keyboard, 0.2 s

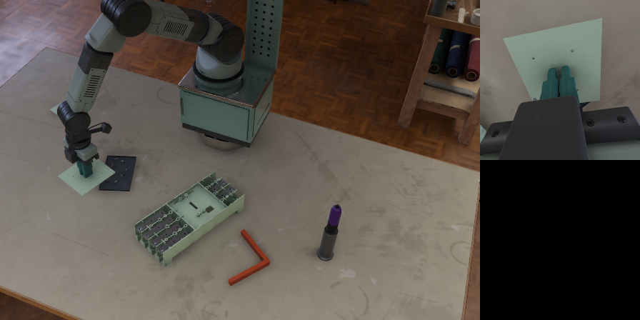R -413 1257 1158, -1 100 1, -76 -2 65, 7. Camera 1347, 3 72 70, 100 -4 0

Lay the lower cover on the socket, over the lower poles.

> d33 r5 s32 q12 l1 x7
